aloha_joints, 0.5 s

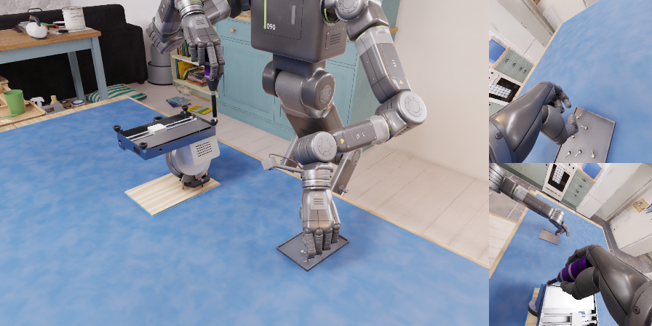R joints 70 10 -52 96 70 -88 4, 427 80 335, -6 1 -100, 34 94 -1, 28, tips 17 27 125, 24 70 125, 6 70 125, -10 43 56, -22 42 51. L joints 18 42 -20 86 11 -70 62, 495 464 36, 2 3 -100, -70 -71 -4, 4, tips 17 -33 106, 18 -61 108, 6 -43 74, -10 -40 66, -21 -39 60. Torso joints 346. Base. Camera 1058 834 621, -62 -62 -49, -71 70 0
[0.320, 0.741, -0.341, 1.493, 0.195, -1.229, 1.087, 0.04, 0.017, -0.033, 0.106, 0.018, -0.061, 0.108, 0.006, -0.043, 0.074, -0.010, -0.040, 0.066, -0.021, -0.039, 0.060, 1.223, 0.169, -0.900, 1.678, 1.227, -1.540, 0.066, 0.29, 0.017, 0.027, 0.125, 0.024, 0.070, 0.125, 0.006, 0.070, 0.125, -0.010, 0.043, 0.056, -0.022, 0.042, 0.051, 0.346, 0.000, 0.000, 0.000]

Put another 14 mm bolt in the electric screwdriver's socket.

[0.319, 0.741, -0.341, 1.494, 0.195, -1.229, 1.087, 0.04, 0.017, -0.034, 0.106, 0.018, -0.060, 0.108, 0.006, -0.043, 0.074, -0.010, -0.040, 0.066, -0.021, -0.039, 0.059, 1.230, 0.167, -0.896, 1.678, 1.232, -1.546, 0.069, 0.14, 0.018, 0.059, 0.112, 0.022, 0.055, 0.121, 0.006, 0.054, 0.119, -0.010, 0.043, 0.056, -0.021, 0.041, 0.051, 0.346, 0.000, 0.000, 0.000]
